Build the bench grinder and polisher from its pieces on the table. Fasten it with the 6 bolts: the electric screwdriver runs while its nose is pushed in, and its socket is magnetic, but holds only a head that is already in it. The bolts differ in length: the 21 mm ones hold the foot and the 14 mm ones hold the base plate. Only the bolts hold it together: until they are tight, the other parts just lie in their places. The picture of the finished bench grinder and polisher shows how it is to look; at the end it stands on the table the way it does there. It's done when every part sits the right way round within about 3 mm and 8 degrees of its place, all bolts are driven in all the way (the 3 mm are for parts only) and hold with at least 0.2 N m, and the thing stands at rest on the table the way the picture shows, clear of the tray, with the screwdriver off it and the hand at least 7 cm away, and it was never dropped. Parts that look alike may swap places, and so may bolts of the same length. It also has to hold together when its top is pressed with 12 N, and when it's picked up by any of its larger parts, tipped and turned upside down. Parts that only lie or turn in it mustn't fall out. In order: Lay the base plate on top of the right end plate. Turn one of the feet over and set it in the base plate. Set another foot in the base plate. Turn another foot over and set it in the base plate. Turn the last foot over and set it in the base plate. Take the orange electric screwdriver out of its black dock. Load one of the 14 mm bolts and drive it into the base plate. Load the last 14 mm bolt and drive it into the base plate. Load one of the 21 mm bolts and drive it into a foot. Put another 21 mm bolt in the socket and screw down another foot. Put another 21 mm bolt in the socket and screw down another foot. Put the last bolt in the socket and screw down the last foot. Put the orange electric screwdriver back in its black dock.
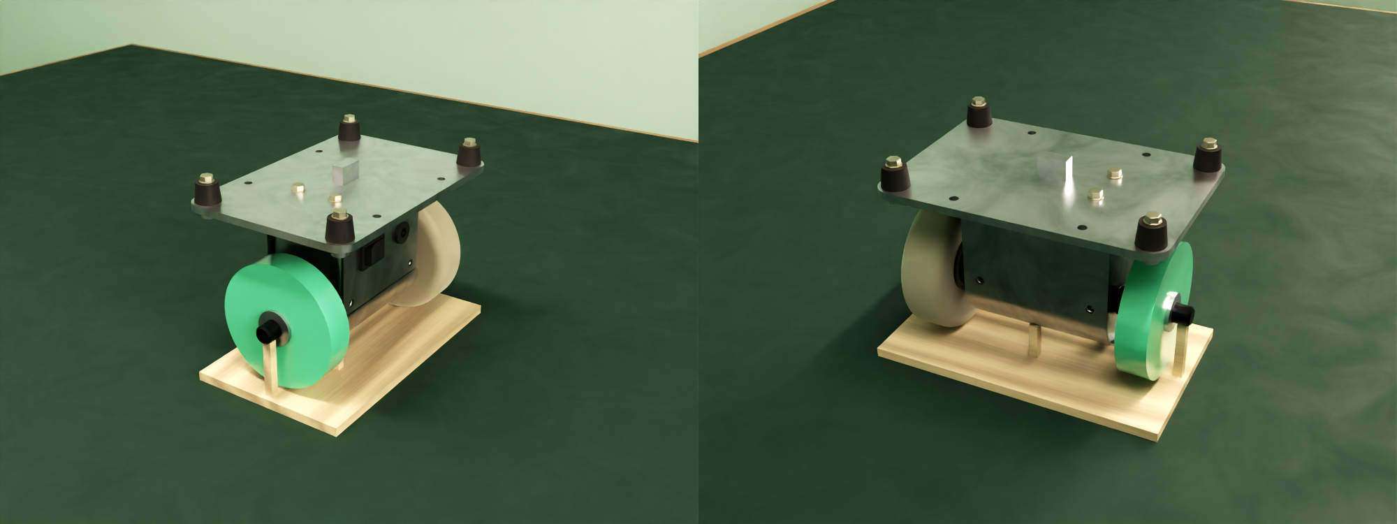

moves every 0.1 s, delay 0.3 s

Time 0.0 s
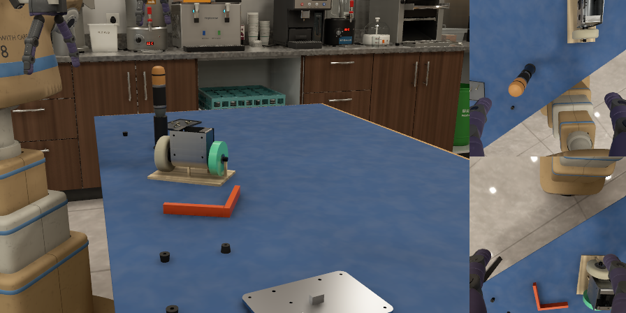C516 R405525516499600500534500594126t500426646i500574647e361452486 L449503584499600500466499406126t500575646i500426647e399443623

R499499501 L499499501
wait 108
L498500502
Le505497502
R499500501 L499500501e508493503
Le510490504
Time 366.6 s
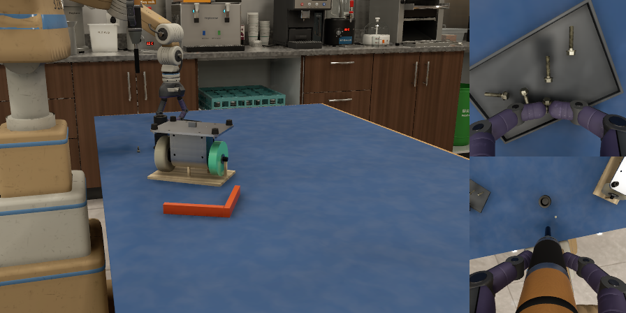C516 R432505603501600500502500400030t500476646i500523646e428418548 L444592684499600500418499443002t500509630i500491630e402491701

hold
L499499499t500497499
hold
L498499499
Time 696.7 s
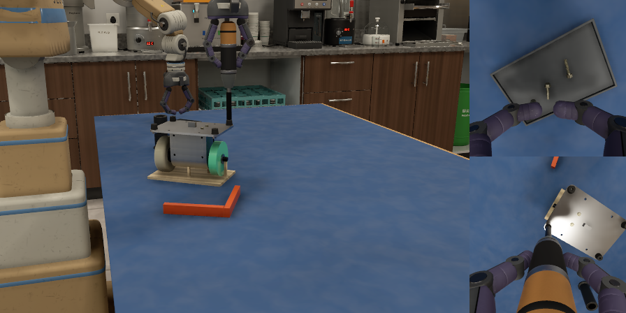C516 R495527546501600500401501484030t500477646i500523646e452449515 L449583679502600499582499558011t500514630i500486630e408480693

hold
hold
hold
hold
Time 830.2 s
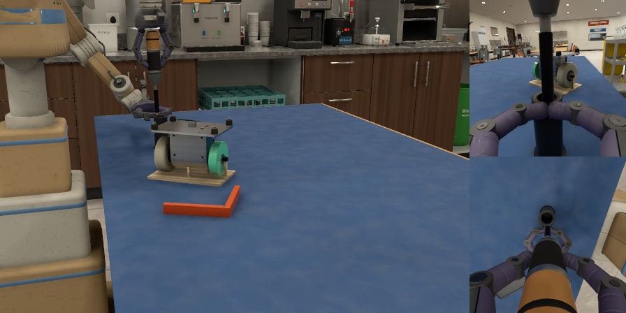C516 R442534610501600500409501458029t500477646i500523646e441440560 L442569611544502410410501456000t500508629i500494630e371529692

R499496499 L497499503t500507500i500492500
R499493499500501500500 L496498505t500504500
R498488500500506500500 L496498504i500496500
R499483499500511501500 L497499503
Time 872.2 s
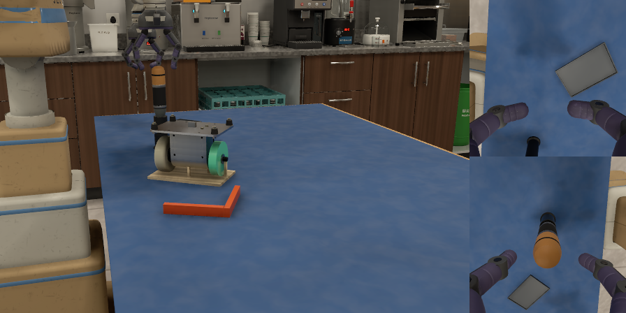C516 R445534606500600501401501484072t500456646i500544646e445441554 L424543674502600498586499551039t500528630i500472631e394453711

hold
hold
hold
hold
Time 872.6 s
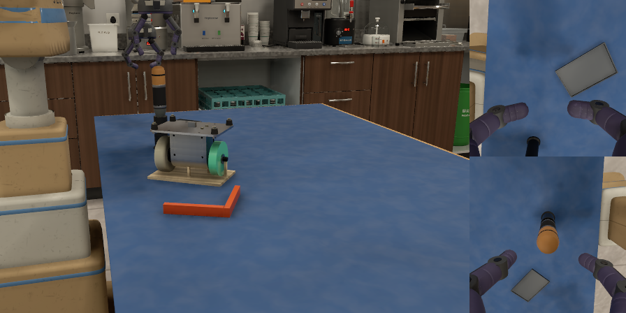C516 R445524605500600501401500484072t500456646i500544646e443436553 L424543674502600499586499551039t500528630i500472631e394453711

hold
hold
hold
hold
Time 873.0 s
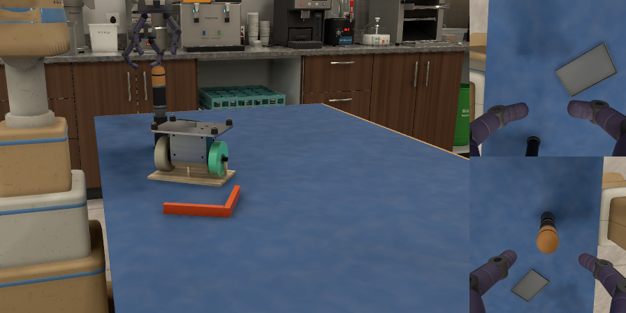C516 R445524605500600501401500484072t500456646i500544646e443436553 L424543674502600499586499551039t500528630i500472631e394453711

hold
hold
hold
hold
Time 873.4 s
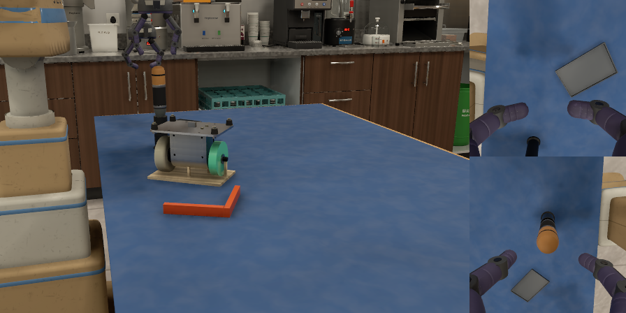C516 R445524605500600501401500484072t500456646i500544646e443436553 L424543674502600499586499551039t500528630i500472631e394453711

done
